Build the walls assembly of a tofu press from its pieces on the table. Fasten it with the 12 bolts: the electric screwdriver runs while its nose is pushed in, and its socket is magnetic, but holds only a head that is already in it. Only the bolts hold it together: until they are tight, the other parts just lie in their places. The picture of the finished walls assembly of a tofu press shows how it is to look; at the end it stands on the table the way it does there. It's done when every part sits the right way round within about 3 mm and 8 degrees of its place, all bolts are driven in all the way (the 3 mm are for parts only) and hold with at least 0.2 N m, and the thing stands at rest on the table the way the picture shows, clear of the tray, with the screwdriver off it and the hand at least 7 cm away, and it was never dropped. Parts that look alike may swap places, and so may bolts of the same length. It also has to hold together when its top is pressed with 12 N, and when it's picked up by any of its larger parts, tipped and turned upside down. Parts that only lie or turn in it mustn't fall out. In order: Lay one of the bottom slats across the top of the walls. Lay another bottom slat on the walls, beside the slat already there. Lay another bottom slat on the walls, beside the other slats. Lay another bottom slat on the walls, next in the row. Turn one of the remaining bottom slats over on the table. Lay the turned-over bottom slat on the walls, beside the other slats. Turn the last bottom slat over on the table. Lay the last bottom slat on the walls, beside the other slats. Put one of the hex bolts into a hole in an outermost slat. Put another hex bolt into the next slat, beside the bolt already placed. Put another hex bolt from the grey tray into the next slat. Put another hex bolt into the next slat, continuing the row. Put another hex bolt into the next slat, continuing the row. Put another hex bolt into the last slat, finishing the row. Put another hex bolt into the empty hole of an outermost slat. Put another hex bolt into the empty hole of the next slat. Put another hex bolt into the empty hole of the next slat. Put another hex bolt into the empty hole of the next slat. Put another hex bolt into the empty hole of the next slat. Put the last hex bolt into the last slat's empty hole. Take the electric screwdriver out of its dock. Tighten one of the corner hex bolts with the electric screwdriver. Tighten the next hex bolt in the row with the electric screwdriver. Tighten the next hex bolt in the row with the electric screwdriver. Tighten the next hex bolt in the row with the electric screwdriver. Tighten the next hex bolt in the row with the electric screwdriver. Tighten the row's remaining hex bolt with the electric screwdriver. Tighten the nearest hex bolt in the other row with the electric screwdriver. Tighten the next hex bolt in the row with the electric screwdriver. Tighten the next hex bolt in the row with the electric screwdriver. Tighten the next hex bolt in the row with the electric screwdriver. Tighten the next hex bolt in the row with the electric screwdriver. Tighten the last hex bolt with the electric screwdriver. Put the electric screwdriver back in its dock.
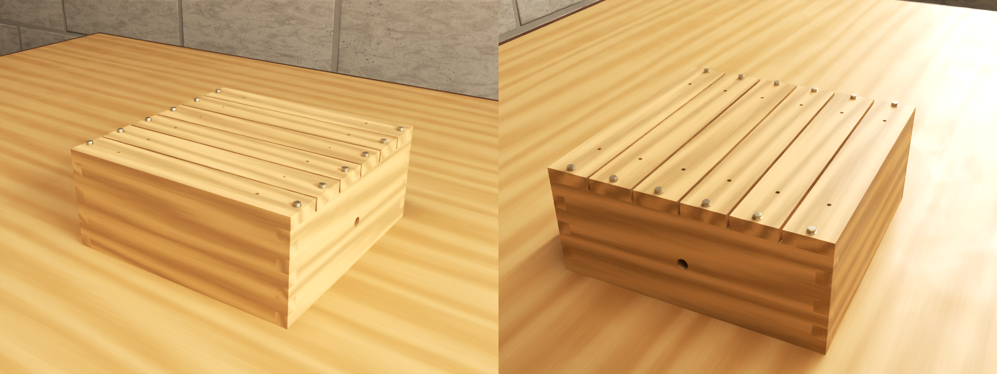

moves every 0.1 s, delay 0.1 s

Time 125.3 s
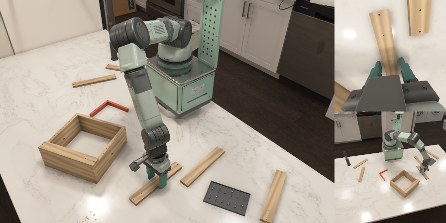C538 R490727429500600500571500429051e471604474

R500500500500500500460
R500500500500500500460
R500500500500500500462
hold
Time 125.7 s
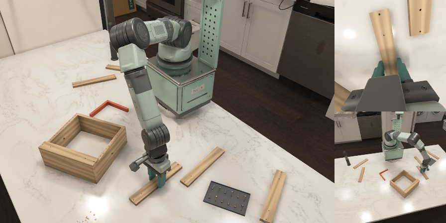C538 R490727429500600500571500429037e471604474

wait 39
R500498500
R499492500500501500500
R495484500499502500500
R487475499499506500500
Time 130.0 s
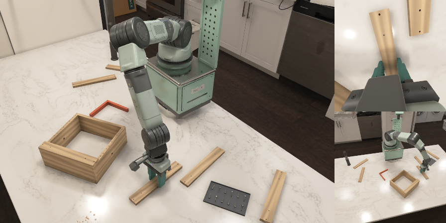C538 R490726429500600500570501429037e471603474

R480469500498509500500
R472464501498512500500
R467463503497514500500
R464462504497515500500
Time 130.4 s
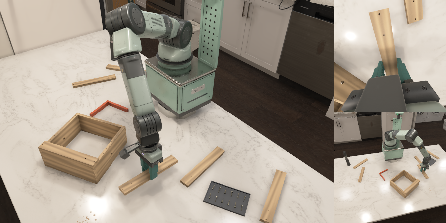C538 R482714429499600498561499421037e467593481

R462463505497516500500
R460469506497517500500
R457474508497517501500
R456480509497518501500
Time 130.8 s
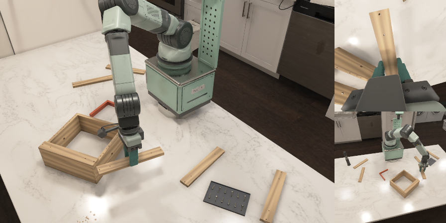C538 R466699432498600493541494409037e461582493

R456486510497518500500
R457494511496518499500
R457500513496518499500
R458504515497518499500
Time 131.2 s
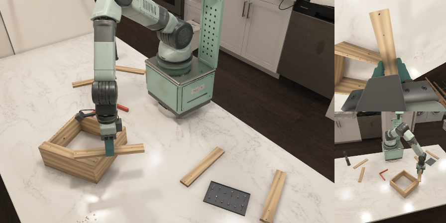C538 R447692436496599489516490402037e456578502

R460506517498518499500
R460508519498518499500
R459509520498518498500
R460509522498518498500
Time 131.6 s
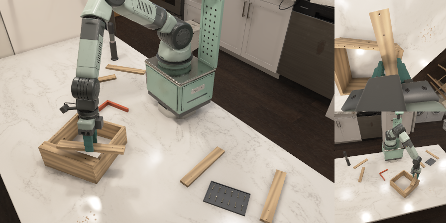C538 R428695445494599486485486402037e448581509

R462510523499517498500
R471511519499513498500
R481511513499509499500
R491511507
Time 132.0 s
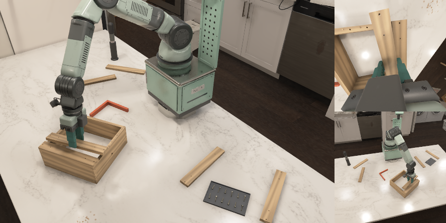C538 R415699453494599486465485407037e443584513

R497509503500502500500
hold
hold
hold
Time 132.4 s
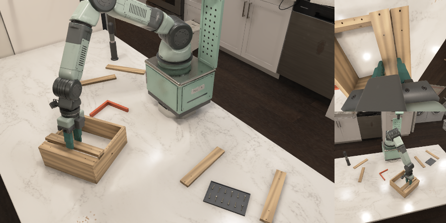C538 R412703455494599486461484409037e441586513

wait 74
R500501499
R500502499501499500500
R500502499
R500502499
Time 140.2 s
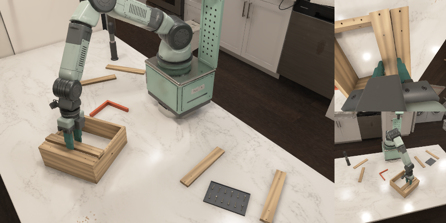C538 R412703454494599486462485409037e441587513

R500502500
R500502500
R500502500
hold
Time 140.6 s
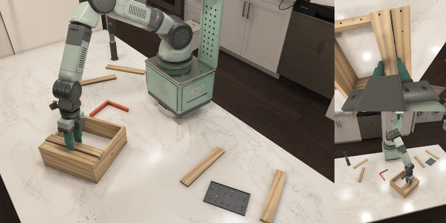C538 R412704454494599486462485409037e441587512

R500502500500500500500
hold
hold
hold
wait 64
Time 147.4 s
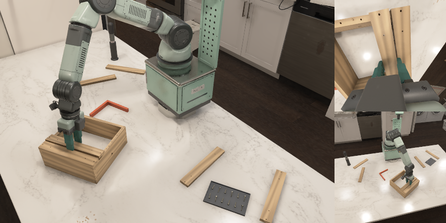C538 R412704454494599487462485409037e441587512

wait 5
R500502500500500500514
R500502500500500500509
hold
hold
R500501500
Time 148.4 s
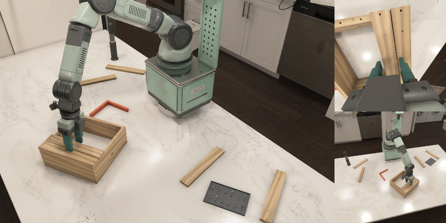C538 R412704454494599486462485409046e441587512

R500499501
R500498500
hold
R500499500
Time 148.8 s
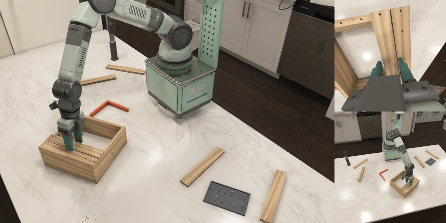C538 R412704454494599487462485409046e441587512

hold
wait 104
R501498499
R504492497500499500500
R510488493500497500500
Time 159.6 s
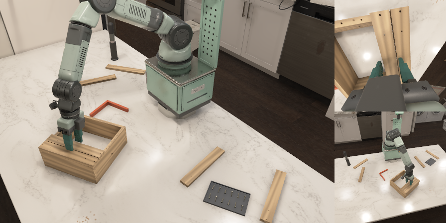C538 R413702454494599487462485409046e442586513

R522489486501494500500
R533491481501491501504
R542493479501489501500
R547494479501487501500
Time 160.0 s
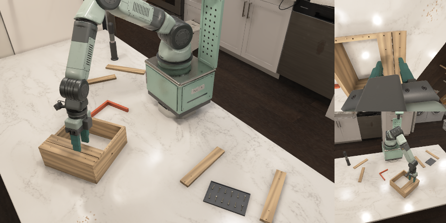C538 R426698446495599487474486405050e448582508

R548493481501486501500
R548492483500487501500
R550493485500487501500
R553495487501486501500
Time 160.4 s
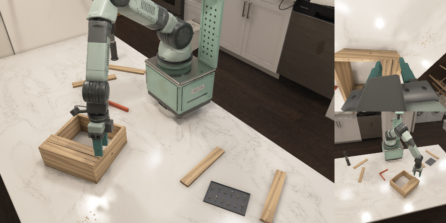C538 R447695438496599487493486401050e457578501

R555495491502485501500
R557495493502485500500
R556498495502486500500
R557501497502486500504
